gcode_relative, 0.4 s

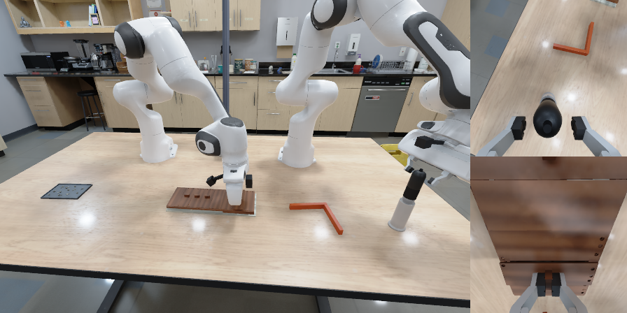R 411 95 37, 0 7 -100, -100 2 0, 7. L 478 618 194, 18 -50 -85, -94 -35 0, 56. Camera 1050 144 532, -88 -8 -46, -9 100 -1

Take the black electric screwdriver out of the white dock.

T1 G91 G1 X0.5 Y-0.6 Z-2.5 A-1.1 B-0.1 C-0.1 S0.0
T2 G91 G1 X3.1 Y-7.1 Z-11.2 A0.0 B0.0 C0.0 S15.5
